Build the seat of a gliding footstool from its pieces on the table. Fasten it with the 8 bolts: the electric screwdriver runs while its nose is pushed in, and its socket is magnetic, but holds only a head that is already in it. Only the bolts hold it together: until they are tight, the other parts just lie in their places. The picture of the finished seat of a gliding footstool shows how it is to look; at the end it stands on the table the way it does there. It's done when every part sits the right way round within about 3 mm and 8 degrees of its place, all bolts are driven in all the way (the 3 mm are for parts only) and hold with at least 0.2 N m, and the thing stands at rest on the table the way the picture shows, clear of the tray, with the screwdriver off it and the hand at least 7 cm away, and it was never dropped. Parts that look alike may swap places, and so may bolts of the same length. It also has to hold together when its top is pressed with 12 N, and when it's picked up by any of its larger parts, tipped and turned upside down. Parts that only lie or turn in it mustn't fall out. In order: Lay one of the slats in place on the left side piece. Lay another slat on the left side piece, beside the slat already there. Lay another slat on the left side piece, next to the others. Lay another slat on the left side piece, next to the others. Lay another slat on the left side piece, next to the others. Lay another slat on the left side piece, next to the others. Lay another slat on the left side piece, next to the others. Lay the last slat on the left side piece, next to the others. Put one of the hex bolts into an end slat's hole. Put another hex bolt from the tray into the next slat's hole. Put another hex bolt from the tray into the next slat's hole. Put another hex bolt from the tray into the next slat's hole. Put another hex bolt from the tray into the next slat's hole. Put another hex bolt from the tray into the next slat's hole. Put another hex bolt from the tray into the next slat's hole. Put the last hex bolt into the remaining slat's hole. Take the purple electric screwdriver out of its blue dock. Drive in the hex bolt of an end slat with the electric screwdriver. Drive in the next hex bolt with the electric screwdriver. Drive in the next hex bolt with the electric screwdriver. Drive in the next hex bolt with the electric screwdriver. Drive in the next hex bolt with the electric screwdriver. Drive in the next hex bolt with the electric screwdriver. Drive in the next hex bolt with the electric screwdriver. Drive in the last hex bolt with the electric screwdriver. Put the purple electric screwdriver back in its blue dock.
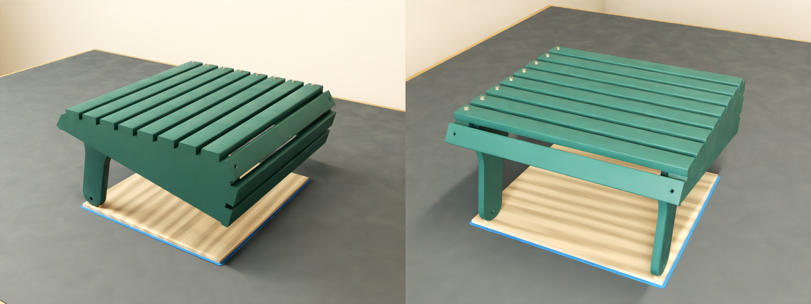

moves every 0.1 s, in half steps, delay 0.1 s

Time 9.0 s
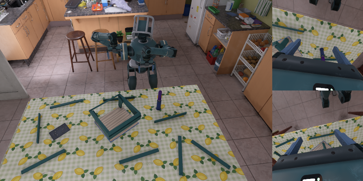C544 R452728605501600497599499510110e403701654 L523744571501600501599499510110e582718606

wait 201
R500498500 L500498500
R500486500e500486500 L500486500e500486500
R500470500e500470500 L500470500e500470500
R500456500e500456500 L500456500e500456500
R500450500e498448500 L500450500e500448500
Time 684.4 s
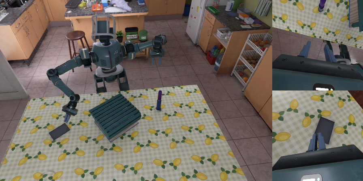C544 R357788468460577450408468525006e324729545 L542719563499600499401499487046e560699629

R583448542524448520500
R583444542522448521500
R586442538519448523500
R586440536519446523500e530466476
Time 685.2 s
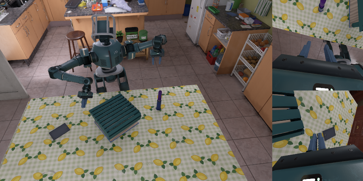C544 R396765486474581447440444443006e334718537 L542719563499600499401499487046e560698629

R597490543516438530500
R594496544514438530500
R590502545512438529500
R586502545511440531500
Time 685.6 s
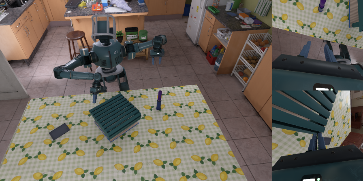C544 R418763496481581445488443419006e348712530 L542719563499600499401499487046e560699629

R584498546511440533500
R582494544509438533500
R583496540507438532500e579474494
R584496538506440534500
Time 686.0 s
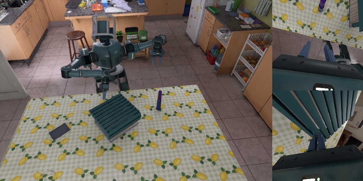C544 R436763507486581443540452422006e365708526 L542719563499600499401499487046e560699629

R586494536504440536500
R586492536504440536500
R582494537504442536500
R578496536502442535500
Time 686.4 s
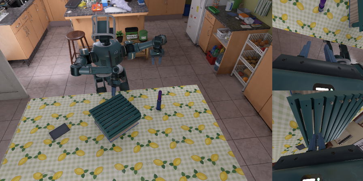C544 R455763516490580441581472448006e385703526 L542719563499600499401499487046e560699628

R575498532500444535500
R560506526500456529500
R542518522500472518500
R524528514500486508500
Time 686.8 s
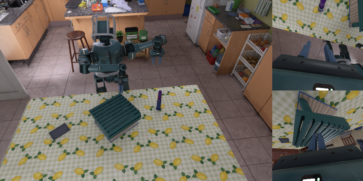C544 R469763523493578438598494481006e401701530 L542719563499600499401499487046e560699628

R509534504
R502524499
R498510500
hold
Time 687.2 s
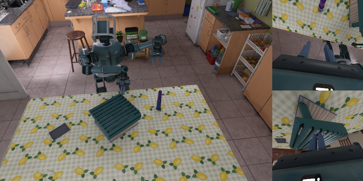C544 R471769524494578438599496485006e405704531 L542719563499600499401499487046e560699628

hold
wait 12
R500504500
R498508501500500502500
R498510501
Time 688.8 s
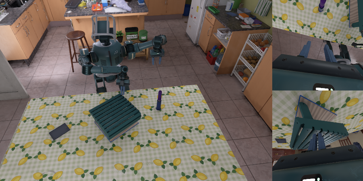C544 R470769524494578438599496485006e405704531 L542719563499600499401499487046e560699629

R500508502
R500508500
R500508500
R500510500
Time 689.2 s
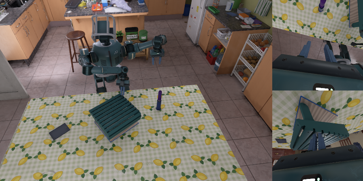C544 R470771524493578438599497485006e406705531 L542719563499600499401499487046e560699629

R502510500
R500500500
hold
hold
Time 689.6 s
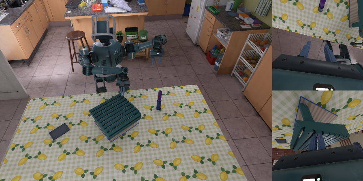C544 R470772524493578437599497485006e406706531 L542719563499600499401499487046e560699629

hold
hold
hold
hold
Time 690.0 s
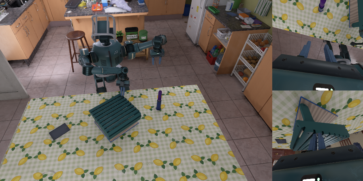C544 R470772524493578438599497485006e406706530 L542719563499600499401499487046e560699629

hold
hold
hold
hold
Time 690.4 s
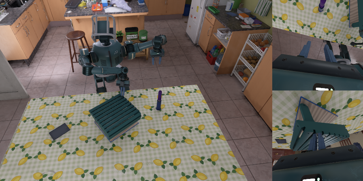C544 R470772524493578438599497485006e406706530 L542719563499600499401499487046e560699629

hold
hold
hold
hold
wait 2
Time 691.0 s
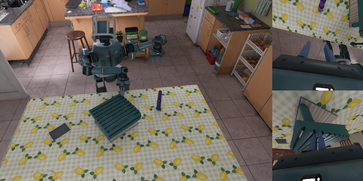C544 R470772524493578438599497485006e406706530 L542719563499600499401499487046e560699629

hold
hold
hold
hold
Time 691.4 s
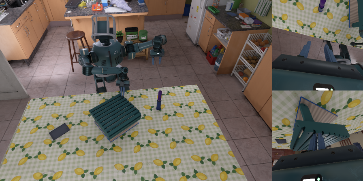C544 R470772524493578438599497485006e406706530 L542719563499600499401499487046e560699629

hold
hold
hold
hold
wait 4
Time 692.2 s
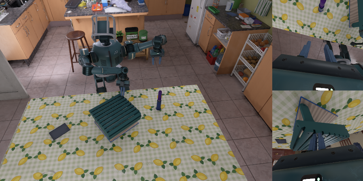C544 R470772524493578438599497485006e406706530 L542719563499600499401499487046e560699629

hold
hold
hold
hold
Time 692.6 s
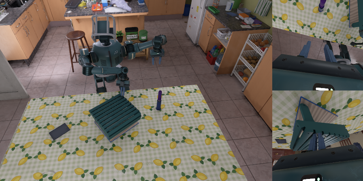C544 R470772524493578438599497485006e406706530 L542719563499600499401499487046e560699629

hold
hold
hold
hold
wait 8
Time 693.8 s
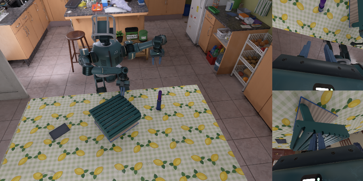C544 R470772524493578438599497485006e406706530 L542719563499600499401499487046e560699629

hold
hold
hold
hold
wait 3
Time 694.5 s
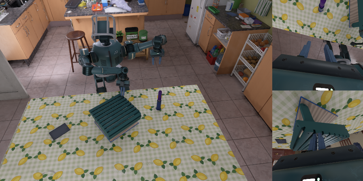C544 R470772524493578438599497485006e406706530 L542719563499600499401499487046e560699629

hold
hold
R500500500500500500514
R500500500500500500508
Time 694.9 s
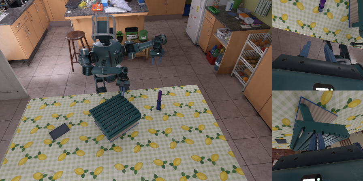C544 R470772524493578438599497485006e406706530 L542719563499600499401499487046e560699629

hold
hold
R501492504
R501474513
